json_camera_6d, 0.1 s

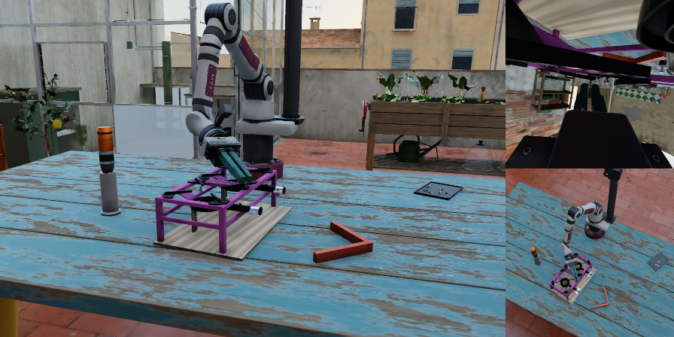R -19 18 916, 47 56 -68, 84 -6 54, 6. Camera 364, 1 -97 -24
{"arm": {"position": [-0.019, 0.018, 0.916], "rotation": [-0.262, 0.827, 0.498, 0.843, -0.055, 0.535], "gripper": 0.006}}

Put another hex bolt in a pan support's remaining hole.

{"arm": {"position": [-0.019, 0.021, 0.916], "rotation": [-0.262, 0.826, 0.498, 0.843, -0.055, 0.535], "gripper": 0.000}}
